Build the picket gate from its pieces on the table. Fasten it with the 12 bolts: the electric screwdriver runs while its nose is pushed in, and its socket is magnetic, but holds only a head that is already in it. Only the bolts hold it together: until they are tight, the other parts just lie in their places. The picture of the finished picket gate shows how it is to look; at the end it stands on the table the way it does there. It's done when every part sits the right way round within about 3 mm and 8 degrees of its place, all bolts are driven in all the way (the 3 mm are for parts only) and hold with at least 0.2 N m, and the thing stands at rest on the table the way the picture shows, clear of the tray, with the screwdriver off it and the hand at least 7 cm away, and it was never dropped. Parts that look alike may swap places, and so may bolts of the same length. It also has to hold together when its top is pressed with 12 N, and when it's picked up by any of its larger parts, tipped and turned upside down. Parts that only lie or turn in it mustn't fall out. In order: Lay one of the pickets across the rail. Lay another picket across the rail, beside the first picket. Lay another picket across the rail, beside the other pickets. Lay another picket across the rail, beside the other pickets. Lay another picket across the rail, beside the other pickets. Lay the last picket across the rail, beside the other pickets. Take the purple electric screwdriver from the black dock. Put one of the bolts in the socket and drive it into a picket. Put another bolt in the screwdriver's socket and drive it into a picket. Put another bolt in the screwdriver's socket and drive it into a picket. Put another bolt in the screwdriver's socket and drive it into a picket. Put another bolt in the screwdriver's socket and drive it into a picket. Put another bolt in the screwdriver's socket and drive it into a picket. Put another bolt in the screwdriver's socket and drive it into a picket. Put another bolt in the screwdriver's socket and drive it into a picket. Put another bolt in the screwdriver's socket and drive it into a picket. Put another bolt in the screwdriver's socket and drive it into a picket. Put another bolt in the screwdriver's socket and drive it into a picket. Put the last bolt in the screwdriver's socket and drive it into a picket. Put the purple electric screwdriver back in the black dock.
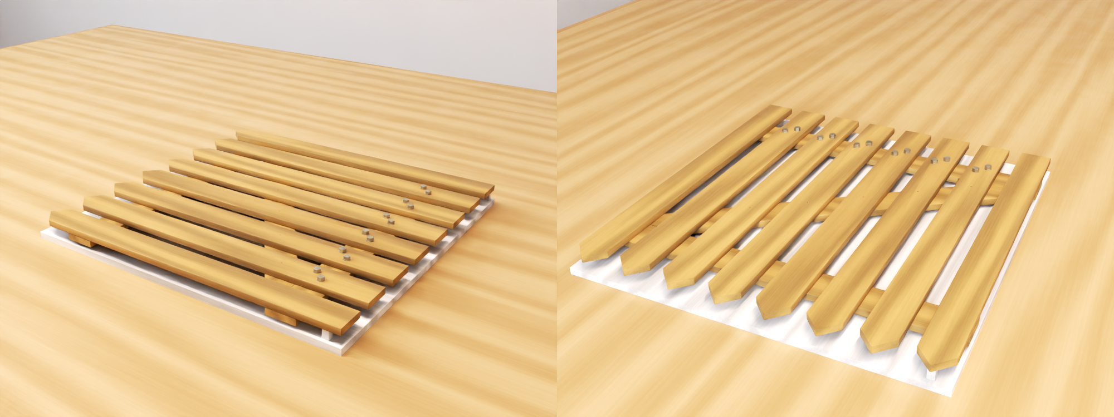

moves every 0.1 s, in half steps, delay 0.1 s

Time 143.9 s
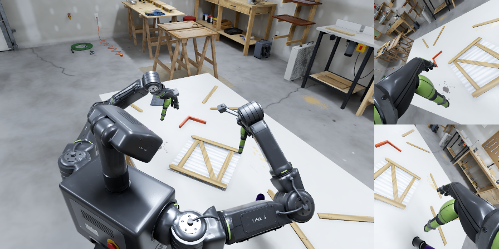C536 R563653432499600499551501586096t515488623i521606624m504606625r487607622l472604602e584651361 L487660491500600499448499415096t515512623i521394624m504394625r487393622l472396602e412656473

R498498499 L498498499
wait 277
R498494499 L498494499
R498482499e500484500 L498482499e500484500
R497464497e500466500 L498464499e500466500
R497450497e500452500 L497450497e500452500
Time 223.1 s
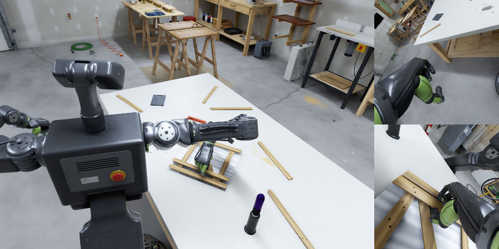C536 R532732465498599490460490409012t518528606i518566607m507545563r490543556l478542551e563643441 L341694477500600500464500407024t516480607i516426607m506457574r490460566l479461559e301637385

R500504500t500504498i501496498
Rt500502499i500498499
Rt500499500i500501500
Rt500498500
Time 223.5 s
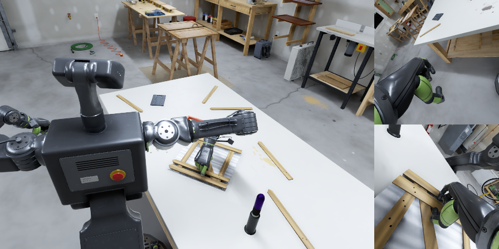C536 R532733465498600490461490409012t518528606i518566607m507545563r490543556l478542551e562640444 L341694477500600499464500407024t516480607i516426607m506457574r490460566l479461559e301636385

Ri500501500
Rm500499503r500499503l500499502
Rt499497500i499503500m500500506r500498506l500499504
Rm500500506r500499505l500499504
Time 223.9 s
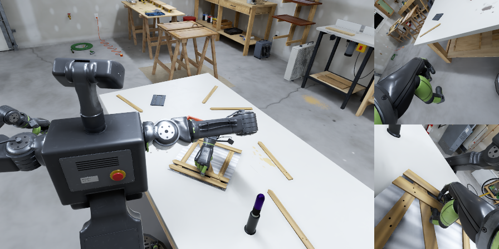C536 R532733465498600490461490409014t518526606i518567607m507544565r490542558l478541552e562640444 L341694477500600499464500407024t516480607i516426607m506457574r490460566l479461559e301636385

Ri499503501m500500506r500499506l500499505
Rm500499505r500499505l500499504
Rm500499504l500499504
hold
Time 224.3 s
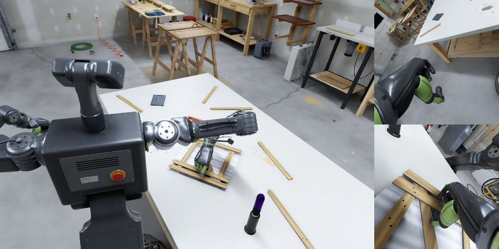C536 R532733465498600490461490409018t517524606i517570608m507544572r490540565l478540558e562640444 L341694477500600500464500407024t516480607i516426607m506457574r490460566l479461559e301636385

hold
R500494500
R500492500e505520481
R498488499e506530471
R498486499e504532470
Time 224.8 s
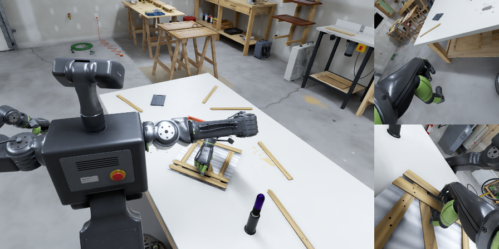C536 R532732465498600490461490409018t517524606i517570608m507543574r490540566l478539560e563643440 L341694477500600499464500407024t516480607i516426607m506457574r490460566l479461559e301637385

R500490500
hold
hold
hold
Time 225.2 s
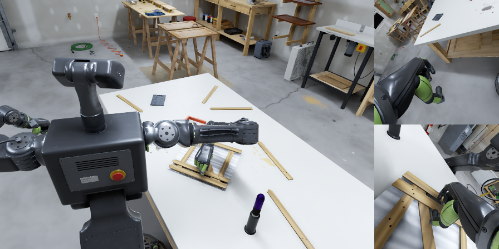C536 R532731465498600490461490409018t517524606i517570608m507543574r490540566l478539560e563646438 L341694477500600500464500407024t516480607i516426607m506457574r490460566l479461559e301636385

hold
hold
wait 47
R498492499 L498498499498500499500
R500484500500500497500t500498500i500502500 L498496499498500496500
